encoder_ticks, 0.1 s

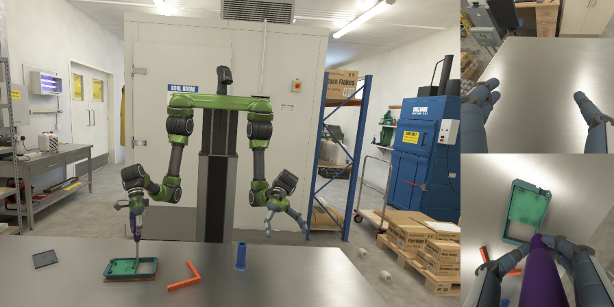R joints 20 8 119 28 -99 142, 500 -320 924, -3 -1 -100, -87 -49 4, 17, tips 0 -17 144, 12 15 146, -12 19 146. L joints 12 8 121 40 -86 73, 632 265 1013, 78 16 -60, 9 -99 -14, 118, tips 0 68 145, 12 -67 146, -12 -67 147. Torso joints 597. Base. Camera 1473 0 1433, -98 5 -17, 4 100 6
2273,2143,3399,2371,920,3668,17,0,-17,144,12,15,146,-12,19,146,2184,2135,3427,2501,1074,2879,118,0,68,145,12,-67,146,-12,-67,147,597,0,0,2048

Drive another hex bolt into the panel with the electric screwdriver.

2276,2139,3396,2373,926,3664,3,0,9,130,12,-6,136,-12,-5,136,2184,2136,3427,2501,1073,2879,118,0,68,145,12,-66,146,-12,-66,146,597,0,0,2048
